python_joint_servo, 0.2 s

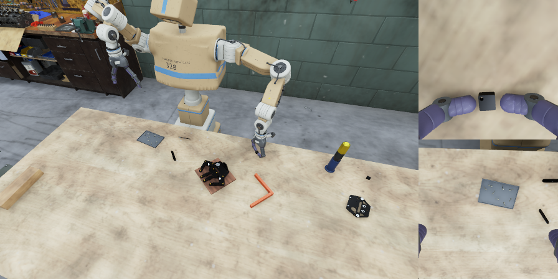R joints 146 14 -117 93 -78 52 72, 369 -176 376, 0 0 -100, 0 100 0, 126, tips 0 -74 146, 0 74 147. L joints 89 69 -120 88 -57 0 -32, 323 513 -2, 0 0 -100, 79 62 0, 22, tips 0 19 129, 0 -19 130. Torso joints 479. Base. Camera 1088 520 916, -63 -24 -73, -31 95 -5
right.servo_j([2.551, 0.249, -2.047, 1.630, -1.354, 0.899, 1.252])
right.gripper.move(0.126)
right.move_thumb(0.000, -0.074, 0.146)
right.move_index(0.000, 0.074, 0.147)
left.servo_j([1.548, 1.202, -2.091, 1.544, -1.002, -0.005, -0.561])
left.gripper.move(0.022)
left.move_thumb(0.000, 0.019, 0.129)
left.move_index(0.000, -0.019, 0.130)
torso.move(0.479)
base.move(0.000, 0.000, 0.000)

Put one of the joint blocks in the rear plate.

right.servo_j([2.550, 0.246, -2.049, 1.626, -1.354, 0.901, 1.250])
left.servo_j([1.545, 1.202, -2.092, 1.543, -0.997, -0.005, -0.563])
left.gripper.move(0.020)
left.move_thumb(0.000, 0.018, 0.130)
left.move_index(0.000, -0.017, 0.130)
